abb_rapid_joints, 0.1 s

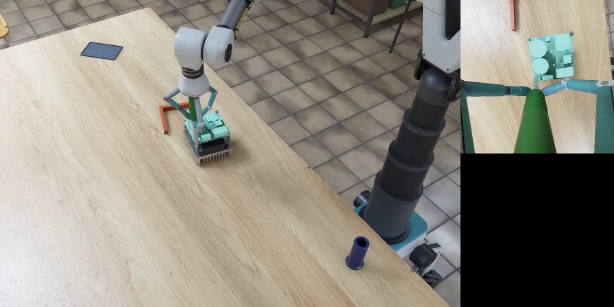R joints 67 50 -79 89 74 -86 -93, 602 -347 166, -4 -5 -100, -67 74 -1, 21, tips 0 -19 165, 13 7 165, -16 7 166. Torso joints 487. Base. Camera 1097 591 1141, -38 -58 -72, -84 54 1
MoveAbsJ [66.8,49.6,-79.4,89.1,74.2,-85.7,-92.9], vmax, fine, tool0;
g_MoveTo 21.3;
Set_thumb [0.0,-18.6,165.4];
Set_index [13.5,6.7,164.9];
Set_middle [-15.9,7.3,166.3];
Set_torso [486.9];
Set_base [0.0,0.0,0.0];

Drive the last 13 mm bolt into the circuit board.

MoveAbsJ [68.7,50.7,-78.3,91.5,75.3,-88.3,-92.1], vmax, fine, tool0;
g_MoveTo 6.3;
Set_thumb [0.0,-1.6,155.3];
Set_index [-2.4,-1.3,152.8];
Set_middle [3.3,-10.5,150.1];
Set_base [0.2,-0.1,0.0];
